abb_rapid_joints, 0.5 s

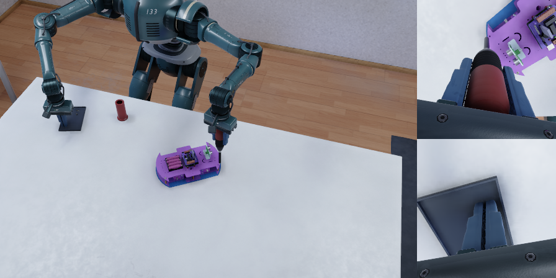R joints 87 25 -110 71 -86 69 -162, 547 -156 15, 0 0 -100, 46 -89 0, 2. L joints 94 76 -87 74 88 -97 -6, 442 553 190, -1 2 -100, -8 -100 -2, 35. Torso joints 337. Base. Camera 1404 1029 1378, -59 -32 -74, -48 88 0
T_ROB_R: MoveAbsJ [86.8,25.2,-109.9,71.3,-85.8,69.0,-161.8], vmax, fine, tool0;
T_ROB_R: g_MoveTo 1.6;
T_ROB_L: MoveAbsJ [94.5,75.6,-87.0,74.4,88.3,-97.4,-6.0], vmax, fine, tool0;
T_ROB_L: g_MoveTo 35.4;
Set_torso [336.9];
Set_base [0.0,0.0,0.0];

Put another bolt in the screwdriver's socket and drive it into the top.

T_ROB_R: MoveAbsJ [86.7,25.2,-109.9,71.3,-85.8,68.9,-161.8], vmax, fine, tool0;
T_ROB_R: g_MoveTo 0.0;
T_ROB_L: MoveAbsJ [93.1,75.5,-87.2,75.6,88.5,-95.9,-4.7], vmax, fine, tool0;
T_ROB_L: g_MoveTo 0.1;
Set_base [0.0,0.1,0.0];
